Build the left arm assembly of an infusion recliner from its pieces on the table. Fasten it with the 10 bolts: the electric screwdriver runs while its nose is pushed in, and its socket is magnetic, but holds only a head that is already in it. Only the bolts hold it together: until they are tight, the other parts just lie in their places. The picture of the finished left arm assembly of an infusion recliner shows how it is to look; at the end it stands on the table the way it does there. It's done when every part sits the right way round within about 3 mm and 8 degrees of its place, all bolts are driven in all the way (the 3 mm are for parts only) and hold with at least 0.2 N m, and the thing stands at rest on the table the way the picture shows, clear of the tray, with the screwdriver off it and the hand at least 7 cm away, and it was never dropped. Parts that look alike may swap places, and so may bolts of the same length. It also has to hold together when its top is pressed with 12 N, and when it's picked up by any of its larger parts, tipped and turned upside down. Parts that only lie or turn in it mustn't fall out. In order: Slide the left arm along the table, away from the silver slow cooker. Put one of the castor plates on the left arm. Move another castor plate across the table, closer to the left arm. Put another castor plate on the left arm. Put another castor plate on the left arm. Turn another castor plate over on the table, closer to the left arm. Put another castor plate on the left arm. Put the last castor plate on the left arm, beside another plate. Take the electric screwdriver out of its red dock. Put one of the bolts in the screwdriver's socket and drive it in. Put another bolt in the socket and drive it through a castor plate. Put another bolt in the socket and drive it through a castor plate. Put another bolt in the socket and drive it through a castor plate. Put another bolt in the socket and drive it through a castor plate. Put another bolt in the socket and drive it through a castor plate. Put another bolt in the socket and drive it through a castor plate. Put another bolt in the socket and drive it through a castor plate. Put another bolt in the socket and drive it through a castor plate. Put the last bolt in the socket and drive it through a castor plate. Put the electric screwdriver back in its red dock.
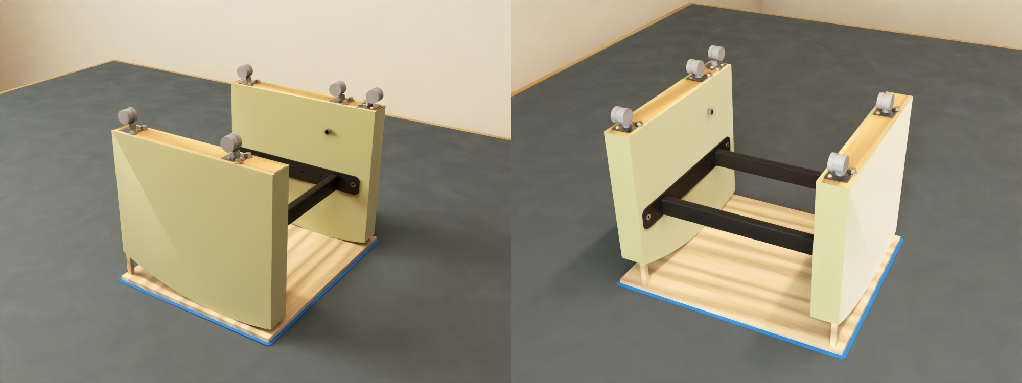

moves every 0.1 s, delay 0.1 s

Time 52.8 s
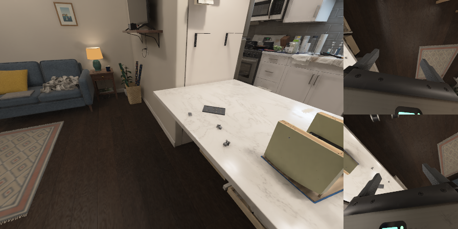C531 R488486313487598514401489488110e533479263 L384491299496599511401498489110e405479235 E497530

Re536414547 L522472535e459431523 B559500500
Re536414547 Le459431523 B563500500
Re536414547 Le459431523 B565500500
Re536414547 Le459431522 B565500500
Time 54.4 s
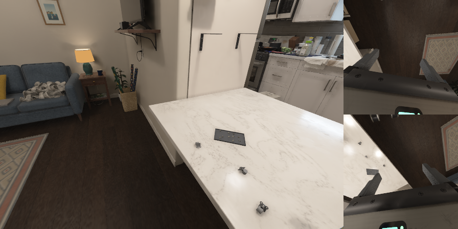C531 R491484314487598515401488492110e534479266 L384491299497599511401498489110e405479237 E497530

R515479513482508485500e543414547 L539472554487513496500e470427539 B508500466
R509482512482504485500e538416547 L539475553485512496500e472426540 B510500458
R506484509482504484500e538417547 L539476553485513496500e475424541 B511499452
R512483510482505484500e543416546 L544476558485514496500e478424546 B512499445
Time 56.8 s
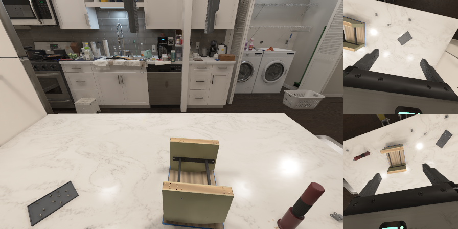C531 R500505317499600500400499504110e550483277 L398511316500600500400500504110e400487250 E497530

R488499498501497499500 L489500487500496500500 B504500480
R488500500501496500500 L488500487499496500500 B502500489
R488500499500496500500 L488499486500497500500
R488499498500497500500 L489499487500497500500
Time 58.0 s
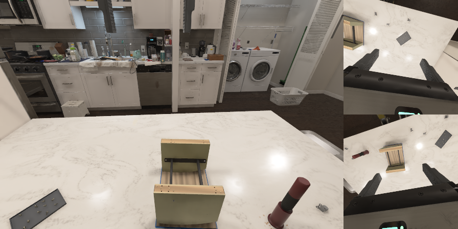C531 R491505317500600500400500496110e541485278 L390511307500600500400500496110e395488243 E497530

L500500500
L500500501
hold
hold
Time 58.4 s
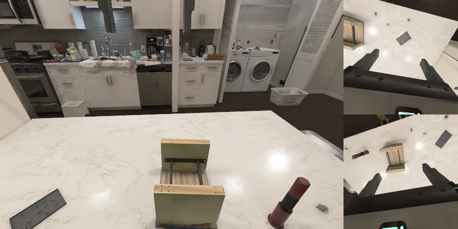C531 R491505317500600500400500496110e541485278 L390511307500600500400500496110e394488243 E497530

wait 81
R500503501500500500490
R501510503
R502520507500501500471
R503531511
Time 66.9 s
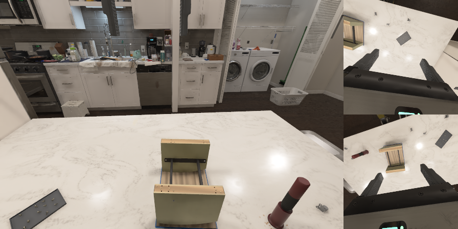C531 R491507317500600500400500496100e543485278 L390511307500600500400500496110e395488243 E497530

R504540513500501500473
R504545515
R504547516500501500492e514512513
R504548516
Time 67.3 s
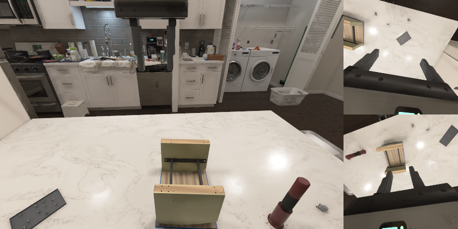C531 R493524323500600500400500497044e550489284 L390511307500600500400500496110e394488243 E497530

R504547515500501500500
R504547515
R505547515500501500500e507515512
R505547516500502501500
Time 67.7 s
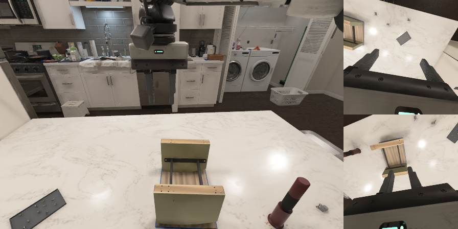C531 R495545330501600500400501499036e555496290 L390510307500600500400500496110e394488243 E497530

R504547516
R504548516
R504547516501501500500
R504547516e496521510
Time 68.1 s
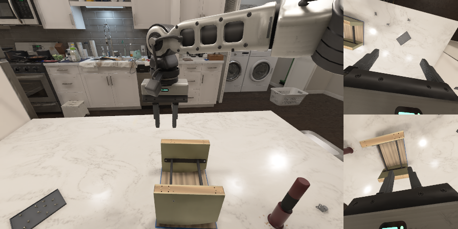C531 R497567337500600500400500501036e556505296 L390511307500600500400500496110e394488243 E497530

R505547515500501500500
R505547514500501500500
R504546513500501500500
R503544510
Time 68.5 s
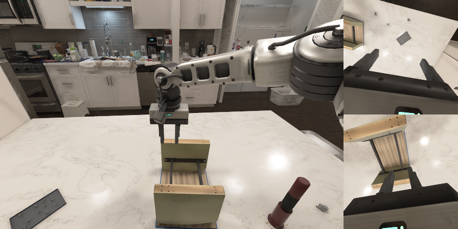C531 R499588343500600500400500502036e555515301 L390510307500600500400500496110e395488243 E497530

R502541506501501500500
R501538503e494518504
R500535501
R500533500
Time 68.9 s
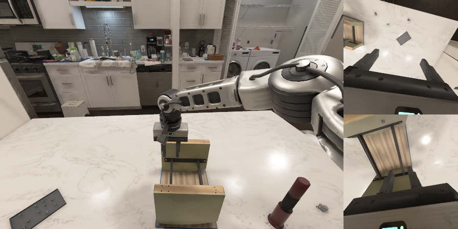C531 R500606346500600500400500504036e552526304 L390510307500600500400500496110e395488243 E497530

R500527500
R500518501
R500509501
hold
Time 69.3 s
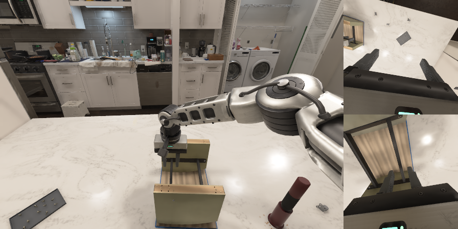C531 R500618347500600500400500504036e551533305 L390510307500600500400500496110e395488243 E497530

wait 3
R500500500
E500507
E498529
E497558
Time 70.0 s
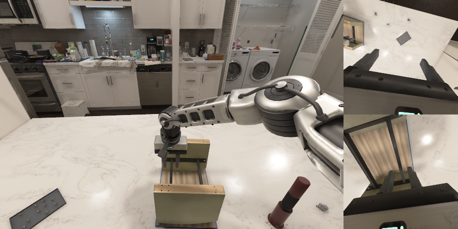C531 R500618347500600501400500504036e550533305 L390510307500600500400500496110e395488243 E497530

E496579
E496581
E497559
hold
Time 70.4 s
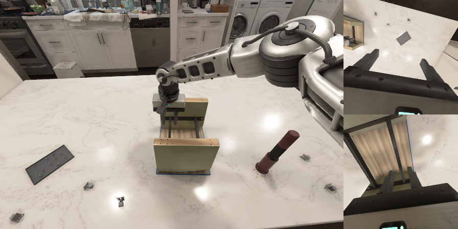C548 R498612348500600500400500502036e549526307 L388503307500600500400500494110e394481243 E496546

hold
hold
hold
hold
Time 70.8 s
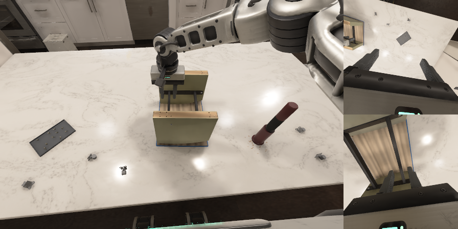C554 R497609349500600500400500501036e549524309 L388501307500600500400500493110e394479243 E496553

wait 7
R500503500
R500507500
R501512500
R501516501499500500500
R501517501
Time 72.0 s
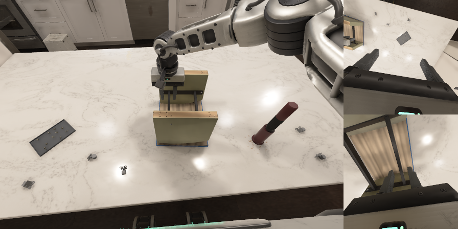C554 R497612349500600500400500501036e548526309 L388501307500600500400500493110e394479243 E496553

R500517500
R500515500
R500512500
R500506500
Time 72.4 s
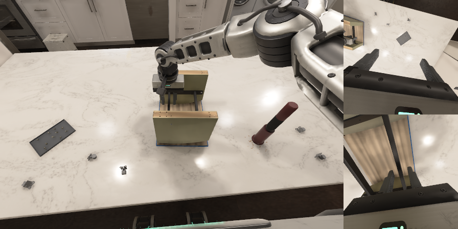C554 R497620349500600499400500501036e547531309 L388501307500600500400500493110e394479243 E496553

hold
R500501500
R500500500500500500464
R500500500
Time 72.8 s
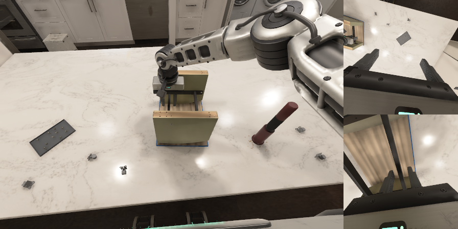C554 R497621349500600500400500501036e546533309 L388501307500600500400500494110e394479243 E496553

hold
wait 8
R500500498
R500500496
R501500491
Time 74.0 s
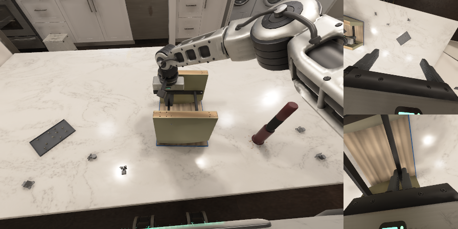C554 R497621349500600500400500501009e546532309 L388501307500600500400500494110e394479243 E496553

R501500486
R502500479499500500500
R503500473
R503501471e512497501
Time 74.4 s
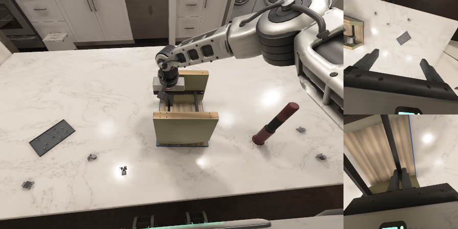C554 R497621347500600503400500501009e549530308 L388501307500600500400500493110e395479242 E496553

R503501472
R503501474e511501501
R502500483 Le502502501
R501500488
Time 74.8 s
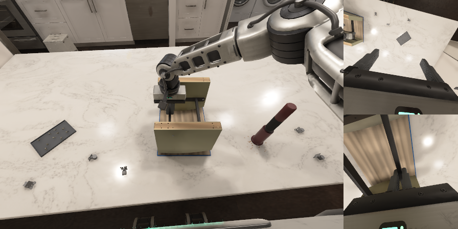C554 R498623338500600501400500500009e553530309 L388502307500600500400500493110e394480243 E496553

R501500491
R500500496
R500500500
R500500501
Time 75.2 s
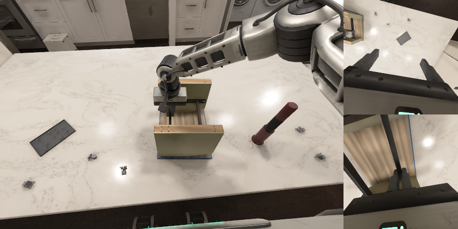C554 R499622336500600501400500500009e554529309 L388501307500600500400500494110e394479243 E496553

R500500503
hold
hold
hold
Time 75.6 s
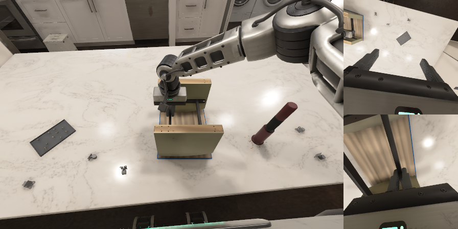C554 R498622336500600500400500500009e554529309 L388501307500600500400500493110e394479243 E496553

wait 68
L497503499500501500500
L491507496499503500500
L484513492498506501500
L479520488497510501500
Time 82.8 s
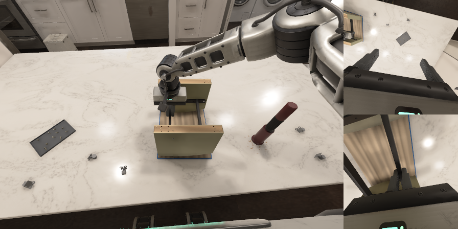C554 R498622336500600500400500500009e554529309 L386503306500600500400500496110e393480242 E496553

L474527484496513501500e484514486
L471534481495516501500
L471540480494520500500
L473548479493524498500e480528484
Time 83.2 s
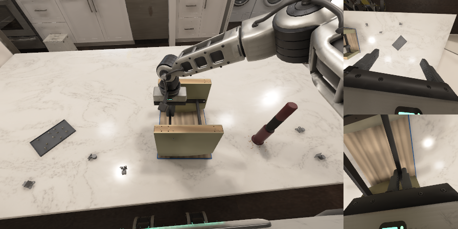C554 R498622336500600500400500500009e554529309 L375514299498600494401499515110e386487236 E496553

L478555479492528497500
L484560480492532496500e480537484
L492564483493536495500
L501565488494540493500e484545489
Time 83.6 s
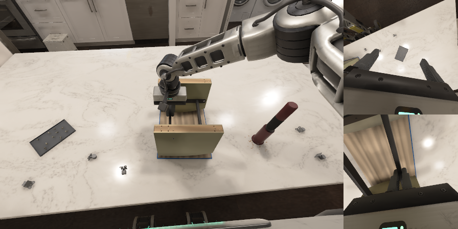C554 R498622336500600500400500500009e554529309 L365538290498599484416507554110e376501229 E496553

L510563493495543492500
L519559498497546491500e491545497
L527555503499547490500e495543501
Re498499500 L534549507500548490500e498541505
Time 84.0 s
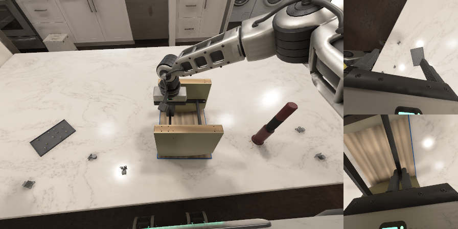C554 R499622336500600500400500500009e554529309 L369566286497598479468519593110e371522226 E496553

L538543509501548491500e500541509
L542537512503547492500e502537511
R500500502 L545531514504545492500
L544524514505542493500e506530514
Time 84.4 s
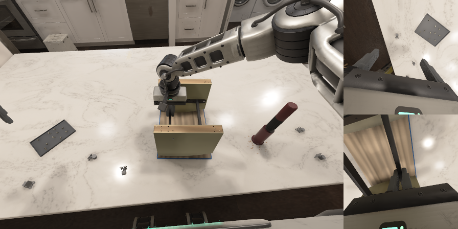C554 R499621336500600500400500501009e554529309 L386585290496599484541516590110e370540230 E496553

L543518512505539494500
L540513511506535495500
L535510509506529496500
L529506507505524497500
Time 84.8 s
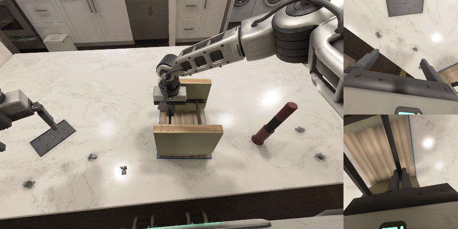C554 R498622336500600499400500501009e554529309 L405594295498600493586505550110e373553236 E496553

L522503505504518498500
L514502503502511499500
L507501502501505499500
hold
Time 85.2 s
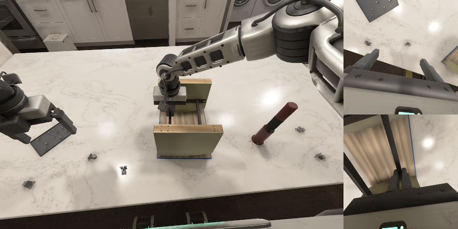C554 R498622336500600499400500501009e554529309 L415596297500600500597500524110e376558240 E496553

hold
L500500500500500500500
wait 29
R500500502500500500527
hold
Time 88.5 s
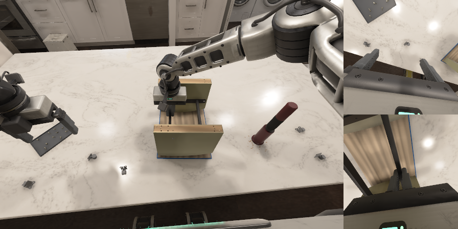C554 R498622336500600499400500501009e554529309 L416596298500600500597500522110e376558240 E496553

hold
hold
R500498500 L501501500500500500482e499496500
R500494500 L505504499
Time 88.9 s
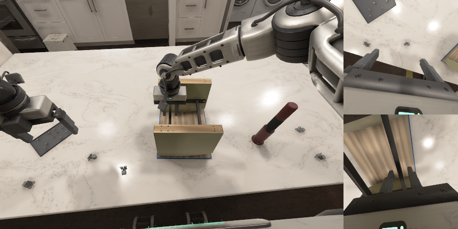C554 R498622337500600500400500501036e554529309 L416596298500600500597500522110e376558240 E496553

R500488500 L511508496500500500460e500501502
R500479500 L519515493500500500460
R501471501 L526519492500500500462
R501465500 L532523490
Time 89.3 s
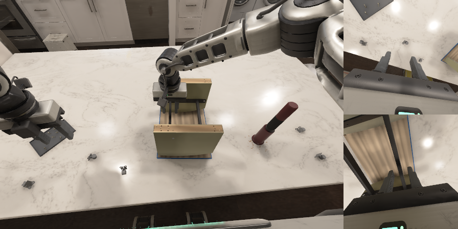C554 R498616336500600500400500501036e555525309 L420600296500600500597500522052e376559241 E496553

R500463500 L534526488
R500463500e505476496 L535526487
R500464500500501500500 L535525488
R504468500500504500500 L535525489
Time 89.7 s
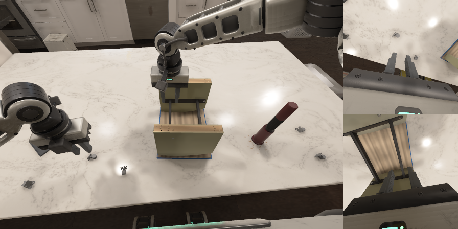C554 R499600337500600500400500501036e558516308 L435611291500600500597500522024e382569244 E496553

R509474500500510500500 L534526489500500500503e522529505
R515483499500518500500 L533526489
R522491498499524500500 L529525490500500500495
R527496498499529500500e519488493 L522523493
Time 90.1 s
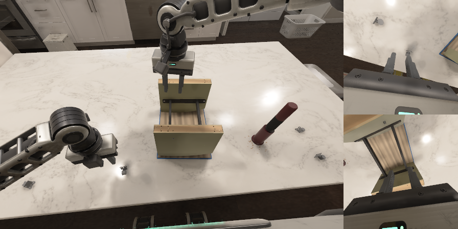C554 R502589336500600500401500516036e563509305 L450623286500600500597500522027e392581246 E496553

R529499498500532500500 L514520495
R529500498500533499500 L507514497
R529501498500533499500 L502508499
R529501499500533500500e524499492 L501504500
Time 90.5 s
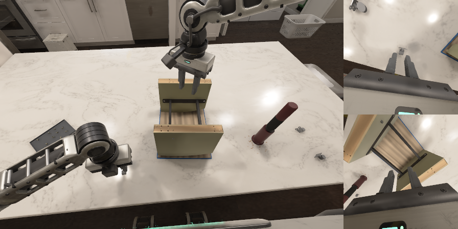C554 R515588336500600500420500560036e572504302 L457631284500600500597500523022e397586246 E496553

R530500499500534500497e528505493 L500501500
R530500499500533500507e529509492
R529501499500533500496
R529501498499533500500e525507490
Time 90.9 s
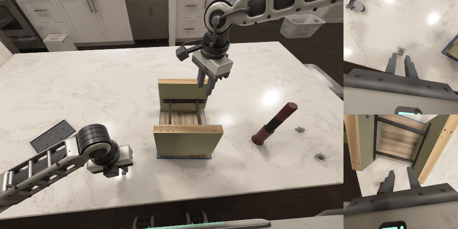C554 R528588335500600500459500591033e584505298 L457632284500600500597500522022e397586246 E496553

R529499499500533499497
R529500498500533499500e525510488
R529500499500533500497
R530501499500533500500
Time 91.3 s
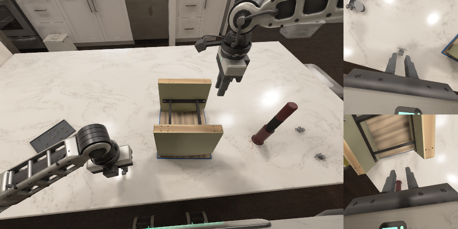C554 R541587334500600500509500600026e595508293 L457632284500600500597500522022e397586246 E496553

R530500499500533500500e520506486
R528500499500533500500
R528500498499533500500e520512486
R529500498499533499500
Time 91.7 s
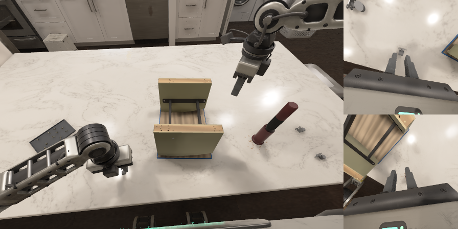C554 R554588334499600500557500582023e605511287 L457632284500600500597500522022e397586246 E496553

R530501499500533499503
R529502499500533500500
R528505499500533500496e515513485
R527508499500533499500
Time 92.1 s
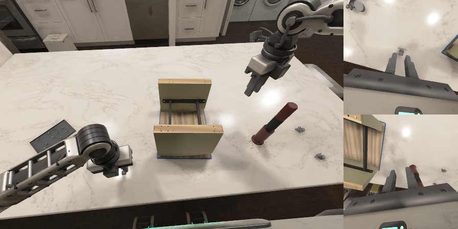C554 R567588333499600499590501544026e612515280 L457632284500600500597500522022e397586246 E496553

R527511498500533499500
R526513499500533500500
R526514499500533500500
R527514499500533500500e509513488
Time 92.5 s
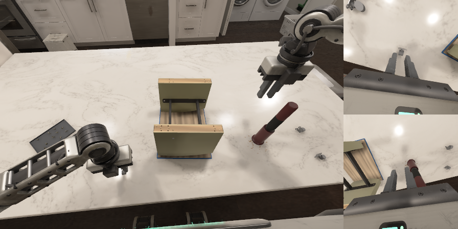C554 R579592333499600500600501494022e618520274 L457632284500600500597500522022e397586246 E496553

R526514499500533500500
R526514498500533499500
R526514499500533499500
R526515498500531500500
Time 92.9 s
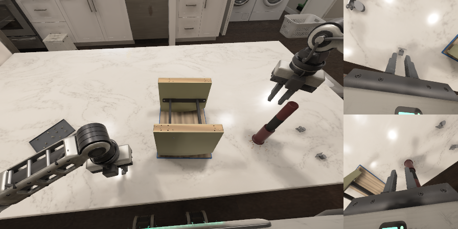C554 R591598332500600500584500446022e621524269 L457631284500600500597500522022e397586246 E496553

R528516498500528500500
R532518499500521500500
R536520499500514500500
R540522498500507500500
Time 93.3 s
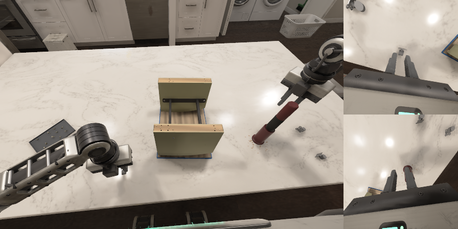C554 R604606331499600500555500416022e623527266 L457631284500600500597500522022e397586246 E496553

R543523497
R543523497
R543523498
R542524499501500499500
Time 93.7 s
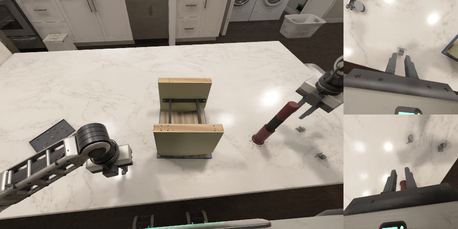C554 R622616330499600500549500413022e624531265 L457631284500600500597500522022e397586246 E496553

R539524499
R531523498
R521521499
R510516500
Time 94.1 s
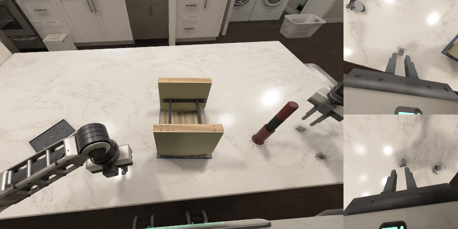C554 R639626329499600500549500413022e622536269 L457631284500600500597500522022e397586246 E496553

R503509500
R501504500
hold
hold
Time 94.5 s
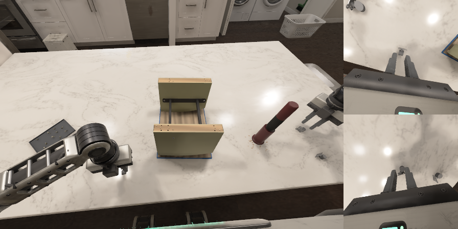C554 R642631329500600500549501413022e620539271 L457631284500600500597500522022e397586246 E496553

hold
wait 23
L500502500
L500504501
L500508501500501499500
